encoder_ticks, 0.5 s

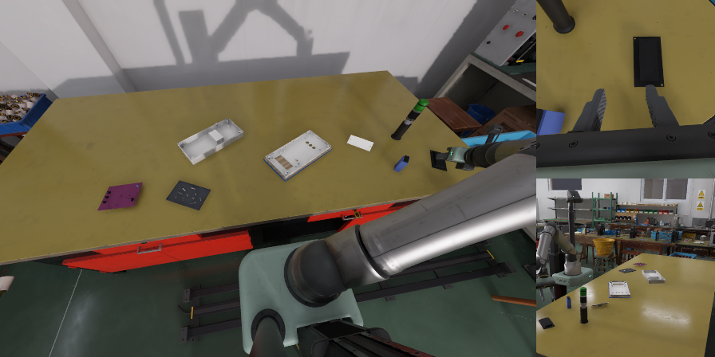R joints 85 42 19 87 33 26 -73, 339 -633 105, 55 -34 -76, -47 -88 5, 48. Torso joints 405. Base. Camera 2 139 644, 55 -9 -83, -16 -99 0
3014,2521,2261,3035,2421,2340,1213,48,405,0,0,2048

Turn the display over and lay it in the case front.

3080,2682,2359,2926,2474,2278,1115,48,405,0,0,2048
